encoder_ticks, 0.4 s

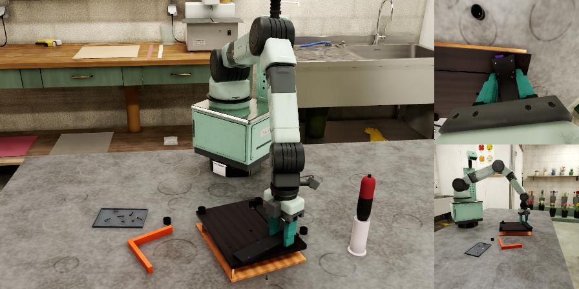R joints -57 61 -8 83 13 36 56, 347 408 64, 0 1 -100, 23 97 1, 40. Camera 1141 840 712, -71 -58 -40, -63 78 0
1402,2741,1953,2997,2196,2458,2681,40

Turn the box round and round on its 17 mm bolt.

1386,2742,1931,2997,2223,2467,2751,30
